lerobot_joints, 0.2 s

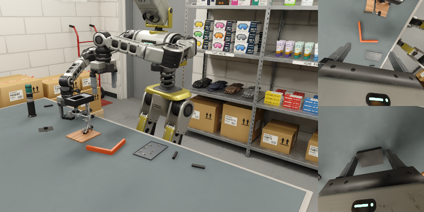R joints 57 49 -81 82 -110 72 5, 460 -293 12, 0 0 -100, -51 86 0, 84. L joints 87 31 -76 90 -92 102 -18, 480 131 275, 0 0 -100, -97 -24 0, 110. Torso joints 439. Base. Camera 1102 1120 595, -65 -68 -33, -73 69 2
{"right_j1.pos": 56.7, "right_j2.pos": 48.7, "right_j3.pos": -80.7, "right_j4.pos": 82.3, "right_j5.pos": -109.9, "right_j6.pos": 71.7, "right_j7.pos": 4.6, "right_grip.pos": 76, "left_j1.pos": 87.1, "left_j2.pos": 31.2, "left_j3.pos": -76.4, "left_j4.pos": 89.9, "left_j5.pos": -92.3, "left_j6.pos": 101.9, "left_j7.pos": -18.0, "left_grip.pos": 100, "t1.pos": 438.5, "forward.pos": 0.0, "left.pos": 0.0, "turn_left.pos": 0.0}

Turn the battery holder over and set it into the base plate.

{"right_j1.pos": 56.7, "right_j2.pos": 48.7, "right_j3.pos": -80.7, "right_j4.pos": 82.3, "right_j5.pos": -109.9, "right_j6.pos": 71.7, "right_j7.pos": 4.6, "right_grip.pos": 69, "left_j1.pos": 87.1, "left_j2.pos": 31.2, "left_j3.pos": -76.4, "left_j4.pos": 89.9, "left_j5.pos": -92.3, "left_j6.pos": 101.9, "left_j7.pos": -18.0, "left_grip.pos": 100, "t1.pos": 438.5, "forward.pos": 0.0, "left.pos": 0.0, "turn_left.pos": 0.0}
